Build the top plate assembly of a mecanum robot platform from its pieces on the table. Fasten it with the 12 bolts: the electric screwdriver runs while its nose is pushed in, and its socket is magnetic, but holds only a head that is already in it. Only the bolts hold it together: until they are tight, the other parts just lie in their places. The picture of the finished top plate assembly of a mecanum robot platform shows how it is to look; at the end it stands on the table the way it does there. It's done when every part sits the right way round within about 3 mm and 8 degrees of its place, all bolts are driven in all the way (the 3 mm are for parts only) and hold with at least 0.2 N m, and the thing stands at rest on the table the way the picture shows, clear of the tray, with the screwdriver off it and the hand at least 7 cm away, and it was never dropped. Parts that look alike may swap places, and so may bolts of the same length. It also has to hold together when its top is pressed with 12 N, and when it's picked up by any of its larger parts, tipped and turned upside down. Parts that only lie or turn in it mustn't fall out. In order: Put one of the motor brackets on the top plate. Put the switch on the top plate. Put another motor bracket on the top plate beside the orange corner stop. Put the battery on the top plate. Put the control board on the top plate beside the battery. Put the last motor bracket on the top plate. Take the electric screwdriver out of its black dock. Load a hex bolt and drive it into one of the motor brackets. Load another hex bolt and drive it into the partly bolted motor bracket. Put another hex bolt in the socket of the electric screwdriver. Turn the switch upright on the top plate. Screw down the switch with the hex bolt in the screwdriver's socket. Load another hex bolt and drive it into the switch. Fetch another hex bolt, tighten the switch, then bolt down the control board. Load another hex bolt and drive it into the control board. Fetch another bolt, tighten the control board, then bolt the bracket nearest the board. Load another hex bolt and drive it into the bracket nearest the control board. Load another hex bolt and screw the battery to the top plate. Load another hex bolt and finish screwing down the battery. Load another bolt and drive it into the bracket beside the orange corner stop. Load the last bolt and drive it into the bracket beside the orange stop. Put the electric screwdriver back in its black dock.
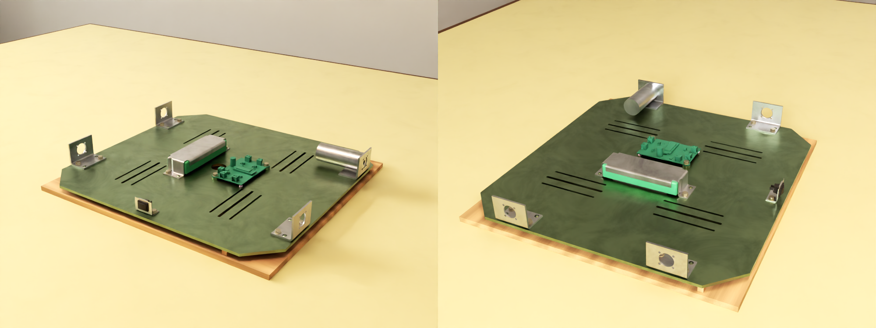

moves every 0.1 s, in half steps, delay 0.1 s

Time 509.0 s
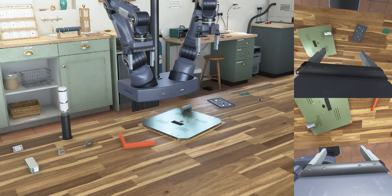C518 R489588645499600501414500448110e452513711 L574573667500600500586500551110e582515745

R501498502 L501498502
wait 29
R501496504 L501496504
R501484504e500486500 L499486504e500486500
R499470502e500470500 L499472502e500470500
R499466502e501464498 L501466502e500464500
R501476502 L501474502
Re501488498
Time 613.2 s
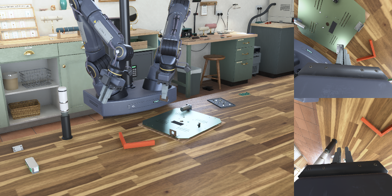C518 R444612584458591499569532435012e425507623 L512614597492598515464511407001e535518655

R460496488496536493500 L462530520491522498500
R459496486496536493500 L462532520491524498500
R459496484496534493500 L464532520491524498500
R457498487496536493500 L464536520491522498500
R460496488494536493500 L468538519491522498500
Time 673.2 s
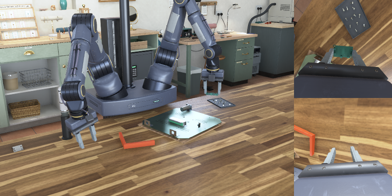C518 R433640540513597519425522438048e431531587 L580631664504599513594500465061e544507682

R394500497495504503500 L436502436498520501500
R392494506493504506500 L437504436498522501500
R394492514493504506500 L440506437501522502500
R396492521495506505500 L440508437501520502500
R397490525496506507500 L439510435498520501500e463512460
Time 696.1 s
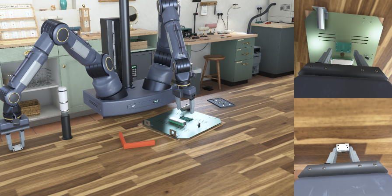C518 R357651560495600508418500443037e402537592 L541638623510599510568501426072e522515657

R507416504500504494500 L500464500496502507460
R511404501501506489500 L498468494491504513500
R513396501500508485500 L497474490489504520500
R518392499501512481500 L496478486487504522460
R523396502500514477500 L496480485489504521467
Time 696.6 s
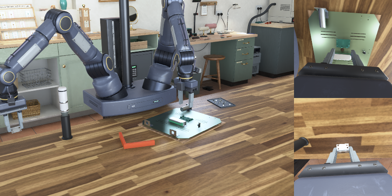C518 R359628560502600508416506447037e404526601 L541630621500600504566503425045e530510666

R526400504502512477500 L495480481489504521500
R530398504502512477500 L494482479487504522500
R537398507500514477500 L496484478487504522500
R543402507500514477500 L496486476487504522500
R551404505502512477500 L495486474487504522500e533510500
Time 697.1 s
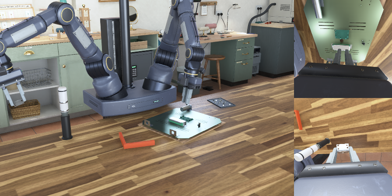C518 R367600561524597507412524458037e405519610 L540626615480598494561508422012e542510671

R559406505502512475500 L495488472487504522500
R566414505502514475500 L495488474489504521500
R576422505501516473500 L496488476489504521500
R585432507501514473500 L495490474487504522500
R591446509501514473500 L495490472487504522500
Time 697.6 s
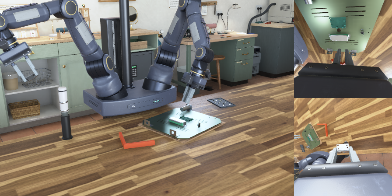C518 R384576562546589503416545470037e408513618 L538622607460590485556511418012e552513670

R602458508501516473500 L495490472487504522500
R606472509501516473500 L495490472487504522500
R608484509501516473500 L495492472487504522500
R608496509501516473500 L492494471489504521500
R608506509501516473500 L492494471489504521500
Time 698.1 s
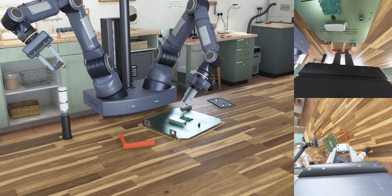C518 R412566563567575496426565482037e411508632 L536620599441578477550513414012e561519668

R606516509502514475500 L492494471487504522500
R603522508500514475500 L493492473487504522500
R601528506500516475500 L493492473487504522500
R597532507500516477500 L491492473487504522500
R595536508500514477500 L491494473487504522500e523536477
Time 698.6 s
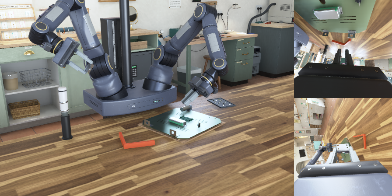C518 R441571565581556486442581493037e411506642 L534618591426561473544513411012e570528663

R593536508500514475500 L491494475487504522500
R593540506502516475500 L489494476489504521500
R593542506500514477500 L488492476489504521500
R591544507500514477500 L486492477487504522500
R588546506502514477500 L484494479487502522500
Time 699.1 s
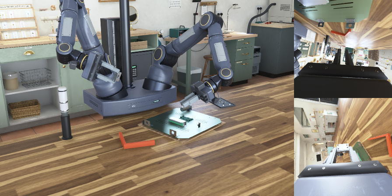C518 R467581566590536475462593500037e411506638 L531617583414541470537512408012e576539657

R584550505502516477500 L485494481489502521500
R585556508500516477500 L484494479487504522500
R581558510501514479500 L484496479487504522500
R579560510500514477500 L481494482489504521500
R575564511501514479500e570580366 L479494485491504519500
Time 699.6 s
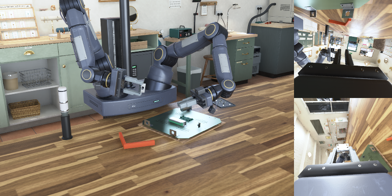C518 R491594567592516464485599505037e417513612 L527615577406519470532508406012e581551652

R569570511501514481500 L476496488491502515500
R558564507500510485500 L473498491492502510500
R545554505499506490500 L471498491
R532538504 L476498494499500502500
R522526505499502498500 L481498499
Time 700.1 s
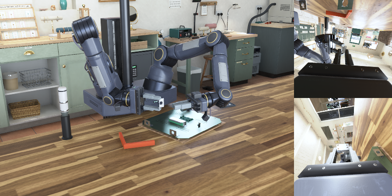C518 R509611568589502454501600506037e434537582 L521615573404505472529505404012e581559648

R514514505 L490500501
hold
R501500502
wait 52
L496498501
L490498501
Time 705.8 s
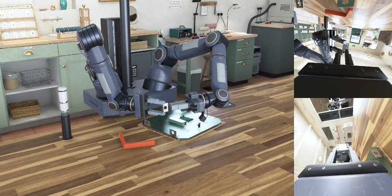C518 R512615569588501453502600506037e438542579 L518615572404505471529506404012e581560647

L484498500
L481498499
L483498498
L487498497
L489498499e489498490
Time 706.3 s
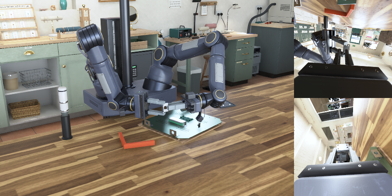C518 R512615569588501453502600506037e438542579 L514615572404505472529505404012e580560646

L494500500
hold
hold
L498498501500500500488
hold
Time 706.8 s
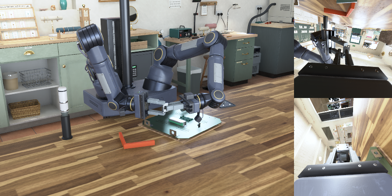C518 R512615569588501453502600506037e438542579 L513615571404505471529506404012e578559645

hold
hold
hold
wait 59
R499498502500500500515
R499498502500500500510
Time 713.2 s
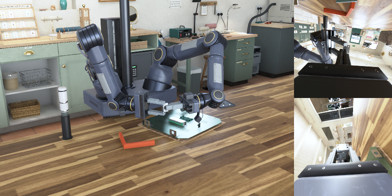C518 R512615569588501453502600506037e438542579 L513615571404505471529506404001e578559645

hold
hold
hold
hold
R497498503
R491498506
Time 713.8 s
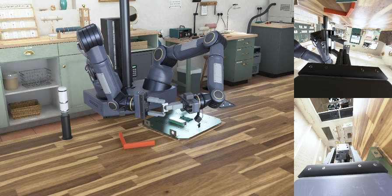C518 R512615569588501453502600506047e438542579 L513615571404505472529506404001e578559645

R480500511501500502500
R467500517501498504500
R462498520500496508500
R465500516500492516500
R468502511502490524500 L507498504
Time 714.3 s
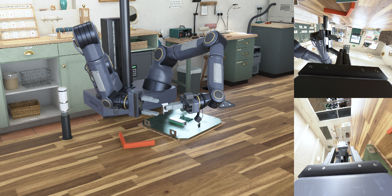C518 R505615572589506455497600507047e434539581 L513615571404505472529506404001e578559645

R469502506503490526500 L519498509
R468502502502490524500 L531498517499502496500
R467502499502490524500 L542500524496508486500
R466500497503490526500 L549500530494514479500
R467498494503490526500 L546502533491516473500
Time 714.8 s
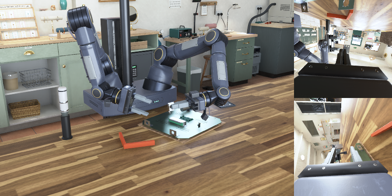C518 R496616573589528464473596507047e427525593 L521615575404511475525502403001e580557648

R467500492503490526500 L542504534490518472500
R465500495501490527500 L541506539492518469500
R463498493500490525500 L542506543492518469500
R465496493502490524500 L540506543490518472500
R464496489503490526500 L540508543490520470500
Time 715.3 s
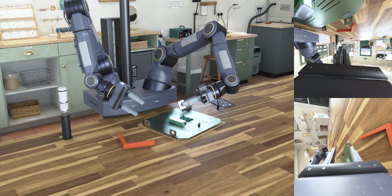C518 R486616571583550473450586505047e422515608 L533617585407536489507489401001e579548652

R464496491503490526500 L541508545492520469500
R462496489503490526500 L543506546492518469500e486462516
R464496489502490524500 L546508548492518469500
R466498488502490524500 L543508546492518471500
R463498487503490526500 L543508546490518472500
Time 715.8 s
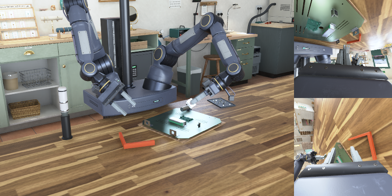C518 R476616567570569482430572502047e419510618 L545619597420561500486482403001e576538658

R461498486503490526500 L543510546490518470500
R461498486503490526500 L541510545492518469500
R461498486501490527500 L541512545492520469500
R461496487500490525500 L541512545492518469500
R461496487502490524500 L540510543492518469500
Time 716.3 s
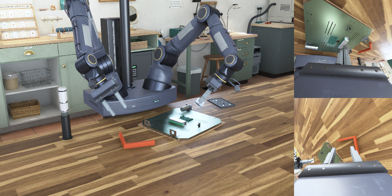C518 R466615563553584489415552495047e420509621 L557623609441581506464481409001e573529665

R461494486503490526500 L543512545492518469500e479470524
R463494485503492526500 L542514543492518471500
R463494485503492526500 L542516543492518469500
R461494486503490526500 L539518539490518470500
R461494486503490526500 L536520536490518470500
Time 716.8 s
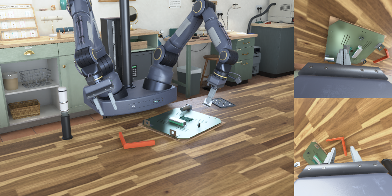C518 R455614558531595496406531489047e423508620 L569627621468595506444487418001e568521672

R461492486500490525500 L536522534492518469500
R461492487500490525500 L533526531492518469500
R464492489502490524500 L526532526493516473500
R470494489503492520500 L515542519494512479500
R473496491502494516500 L509544512496508485500
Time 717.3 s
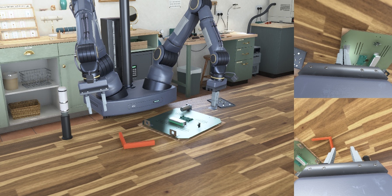C518 R445612554509600499402509480047e427509618 L577635628495600502429498429001e565517677

R473496493502496514500 L503538505
R476494494501496510500 L501530504
R481496497499498504500 L501522502
R487498497 L499512502
hold
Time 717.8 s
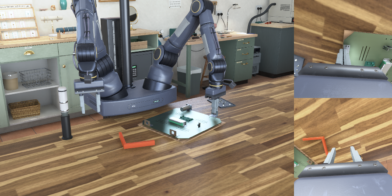C518 R438611552500600500403500477047e429509617 L578644629500600500428500431001e566520671

hold
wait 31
L501502502
L501504502
hold
L500500500
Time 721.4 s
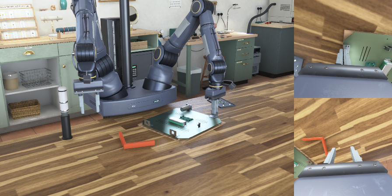C518 R438611552500600500403500477047e429509616 L578645629500600500428500431001e566521670

L500502500
L499502502
hold
L499500502
L500502500
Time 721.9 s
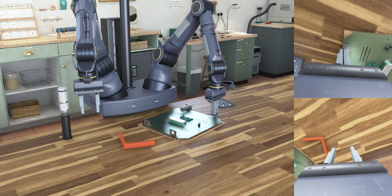C518 R438611552500600500403500477047e429509616 L578646629500600500428500431001e566521670

L500502500
L500502500
L500504500e496502493
hold
hold
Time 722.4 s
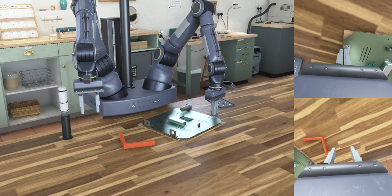C518 R438611552500600500403500477047e429509616 L578646629500600500428500431001e566522669

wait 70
L501502502500500500514
L501502502500500500511
hold
hold
R499498502500500500512
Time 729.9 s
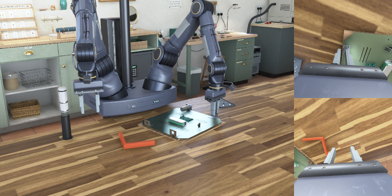C518 R438611552500600500403500477047e429509616 L578647629500600501428500431012e566522669

R497496505 L501488502
R494494508500498500500 L501476502
R488490516500496500500 L500462506498492501500
R481484524500494500500 L502452514498482501500
R475476529500490500500 L507452525500472500500
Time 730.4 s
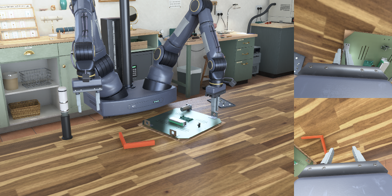C518 R436610554500600500403500475059e427509618 L578641630500600500431500428012e565519673

R468470535500486500500 L509460533500466500500
R465466538500486500500 L512468538500464500500
R461462539500484500500 L516470545500464500500
R460462537500484500500 L515476550500464500500
R463460539500484500500 L514480552502462499500
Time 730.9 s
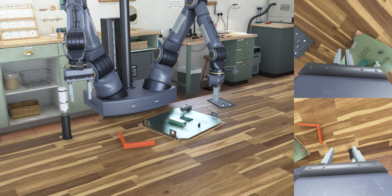C518 R427601564500600500407500462059e416507631 L582631640500600499458499409012e560513685

R463460541501484502500 L514482554502462499500
R463462541501484502500 L516486554500464500500
R461460541500484500500 L519490557500464500500
R461462541500484500500 L517490557500464500500
R459466542502484499500 L515492556500464500500
